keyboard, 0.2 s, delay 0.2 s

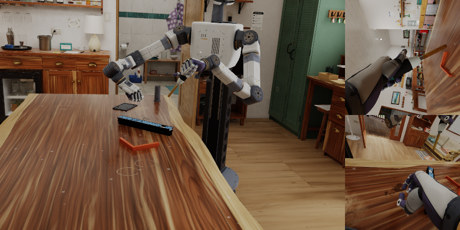R -177 485 1912, 19 95 26, 89 -5 -46, 2, tips 18 35 106, 18 60 108, 6 43 73, -9 40 66, -21 39 60. L 83 293 1669, -16 48 -86, 89 46 9, 0, tips 66 -96 78, 21 -32 80, 6 -26 64, -12 -25 56, -27 -27 50. Base. Camera 574, 1 28 96, 100 -5 0

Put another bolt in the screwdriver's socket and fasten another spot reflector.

R> a26 w36 k4 q14 j1 x1 L> a10 f3 w19 i1 q1 j2
